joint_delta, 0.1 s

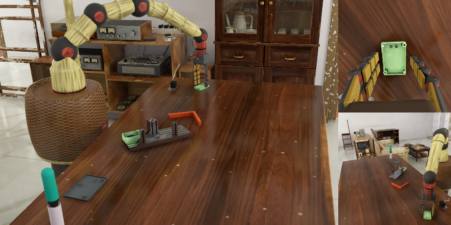R joints -46 50 25 50 1 54 -14, 566 562 35, 0 3 -100, 86 -52 -1, 66. Torso joints 179. Base. Camera 1088 -1634 809, -29 87 -39, 95 30 -4

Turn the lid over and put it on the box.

R500509501496500493500500 B500500500
